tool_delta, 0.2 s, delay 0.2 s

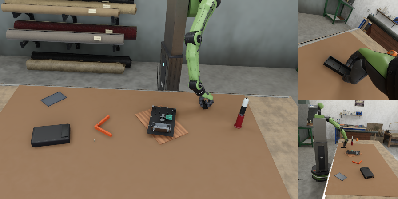R 439 1173 1519, 0 100 4, 98 0 19, 27, tips 15 26 124, 23 69 125, 6 69 125, -10 40 61. Base. Camera 1953, 3 60 80, 100 -4 0

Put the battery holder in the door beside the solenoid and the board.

R500501495500501499486t500509498i499494499m500495498r500501496 B500500500
